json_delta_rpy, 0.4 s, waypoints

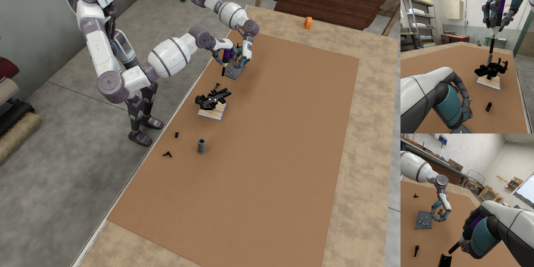R 712 -51 1077, 11 14 -98, 67 72 18, 25, tips 22 38 152, 33 83 153, 9 83 153. L 710 156 873, -41 -42 -81, -69 72 -2, 0, tips 25 -50 132, 29 -67 135, 9 -56 79. Base. Camera 1089 -1178 2033, -25 54 -80, 91 42 0

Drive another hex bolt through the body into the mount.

{"right": {"position": {"x": 8.5, "y": 56.7, "z": 33.8}, "rotation": {"roll": -0.1, "pitch": 1.8, "yaw": -0.1}, "grip": 0.08, "thumb": {"thumb_x": 1.7, "thumb_y": 22.9, "thumb_z": -8.0}, "index": {"index_x": -2.1, "index_y": -10.4, "index_z": -2.7}, "middle": {"middle_x": 0.4, "middle_y": -11.3, "middle_z": -3.9}}, "left": {"position": {"x": -4.8, "y": -65.1, "z": 35.3}, "rotation": {"roll": -16.0, "pitch": 16.5, "yaw": 7.2}, "thumb": {"thumb_x": 1.6, "thumb_y": -7.0, "thumb_z": -3.2}, "index": {"index_x": 0.9, "index_y": 7.5, "index_z": -4.2}, "middle": {"middle_x": 0.0, "middle_y": 0.3, "middle_z": 0.2}}, "base": {"forward": -0.1, "left": 0.1, "turn_left": 0.0}}
